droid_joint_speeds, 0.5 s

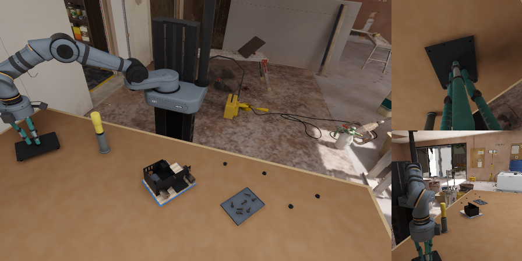R joints 47 -3 55 63 -20 73 -56, 513 -444 43, 0 0 -100, -14 -99 0, 26. Torso joints 664. Base. Camera 999 378 704, -76 -16 -63, -26 96 8

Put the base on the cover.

[-0.01, 0.00, 0.04, -0.03, 0.01, -0.02, 0.01, 0.80, 0.000, 0.000, 0.000, 0.000]
